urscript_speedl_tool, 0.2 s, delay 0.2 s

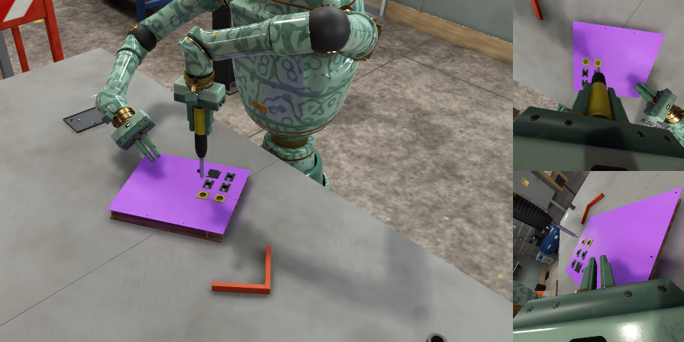R -245 884 1156, 65 40 -65, -74 55 -39, 8. L -105 725 1067, 0 100 1, -94 -1 35, 30. Base. Camera 972, 3 63 78, 100 -4 0

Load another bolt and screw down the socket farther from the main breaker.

speedl(in_tool([-0.039, 0.063, -0.119, -0.36, -0.19, 1.32]), a=5) # right
rq_move(234) # right
speedl(in_tool([-0.005, -0.009, 0.074, 0.00, 0.00, 0.00]), a=5) # left
rq_move(209) # left
set_base([0.000, 0.000, 0.00])
